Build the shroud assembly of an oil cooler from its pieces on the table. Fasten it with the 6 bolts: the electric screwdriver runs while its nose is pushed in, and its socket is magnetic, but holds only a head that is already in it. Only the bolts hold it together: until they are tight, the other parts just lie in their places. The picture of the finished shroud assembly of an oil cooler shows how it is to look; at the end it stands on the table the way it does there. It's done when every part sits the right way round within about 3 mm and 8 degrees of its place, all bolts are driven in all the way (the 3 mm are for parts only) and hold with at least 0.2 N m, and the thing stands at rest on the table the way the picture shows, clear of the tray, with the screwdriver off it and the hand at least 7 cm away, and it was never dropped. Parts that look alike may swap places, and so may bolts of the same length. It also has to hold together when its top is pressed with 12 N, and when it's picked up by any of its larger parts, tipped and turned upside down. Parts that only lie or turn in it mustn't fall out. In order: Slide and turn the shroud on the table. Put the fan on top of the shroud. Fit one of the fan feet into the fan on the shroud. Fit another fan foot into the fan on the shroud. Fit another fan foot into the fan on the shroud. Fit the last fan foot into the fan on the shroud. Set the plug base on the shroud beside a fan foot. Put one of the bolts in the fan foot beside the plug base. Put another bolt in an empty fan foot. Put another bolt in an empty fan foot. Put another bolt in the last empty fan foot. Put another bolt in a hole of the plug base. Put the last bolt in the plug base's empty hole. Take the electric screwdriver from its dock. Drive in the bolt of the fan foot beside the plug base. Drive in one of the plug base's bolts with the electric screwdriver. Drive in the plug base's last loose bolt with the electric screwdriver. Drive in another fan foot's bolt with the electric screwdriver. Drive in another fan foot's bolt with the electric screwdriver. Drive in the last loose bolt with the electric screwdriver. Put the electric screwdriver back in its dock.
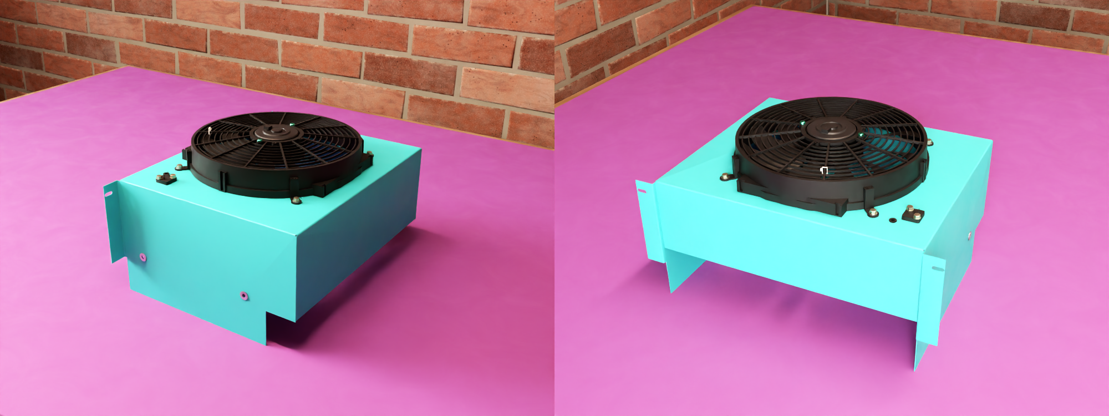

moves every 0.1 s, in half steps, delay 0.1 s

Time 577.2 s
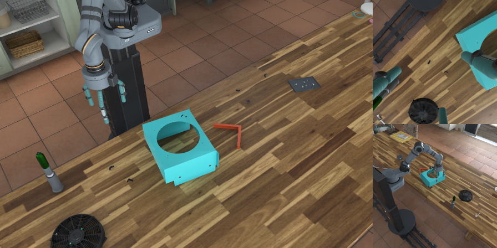C546 R411723488500600500580500560128e417618538

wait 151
R504500503500500500496
R511500506500498500500
R524500512500496500500
R543500523500494500500
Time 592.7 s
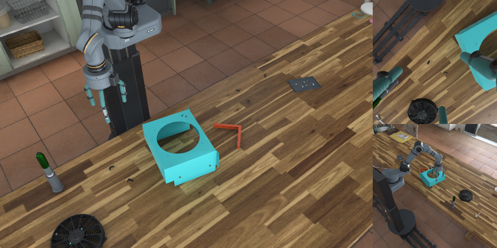C546 R412723489500600500580500561124e418618538

R561500534500490500496
R574498542500488500500
R580498545500488500497
R584498546500488500500
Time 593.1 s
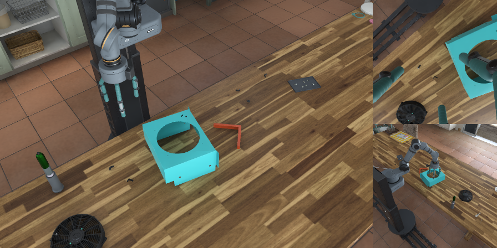C546 R426723497500600499575501566119e425615544

R584500546502486500496
R584500544502486500500
R582500543502488500497
R582500545500488498500
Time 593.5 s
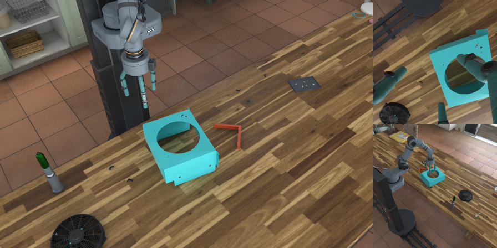C546 R445723506499600499568501574110e436613552

R578500545500488498496
R567500537500490500500
R550500528502492500500
R534500518502494498500
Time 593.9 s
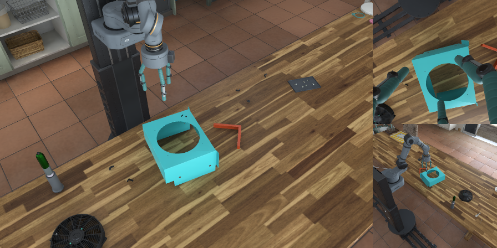C546 R461723516499600499562501579104e445612558

R517500509500496498500
hold
R502498500
hold
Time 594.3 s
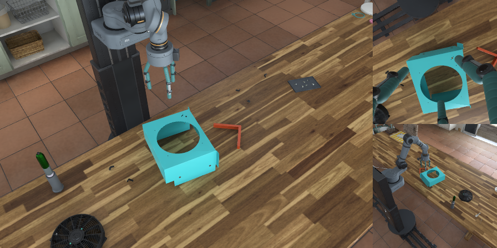C546 R464723517500600499560501580104e447612560

R500500500
R500502500
R500508500e502510500
R500522500e502524500
R500536500e500538500
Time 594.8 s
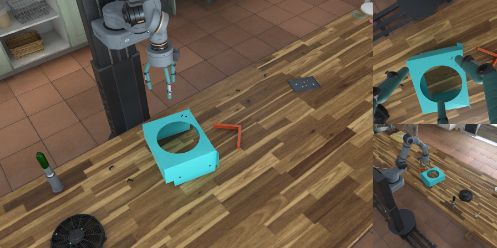C546 R464723517500600499560500580104e447612560

R500548500e500548500
R500556500e500558502
R500560500e500564502
R500562500e495570503
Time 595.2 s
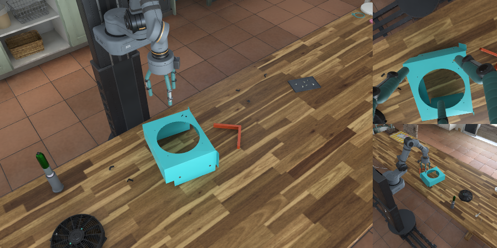C546 R464734517500600500560500580104e448622559

R500562500e491574507
R500558500e488574510
R500548500e484568512
R502534500e482558513
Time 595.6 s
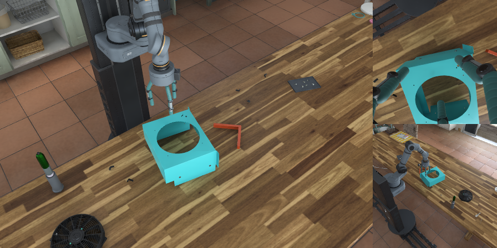C546 R464747517501600500560500580104e450633558

R500522500e482544513
Re484530510
hold
hold
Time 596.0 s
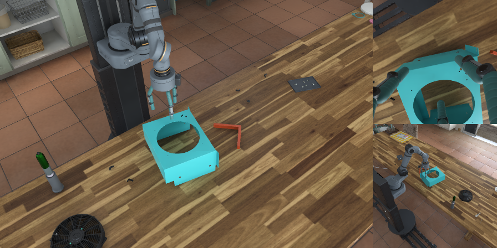C546 R464753517500600499560501580104e448641560

hold
hold
hold
hold
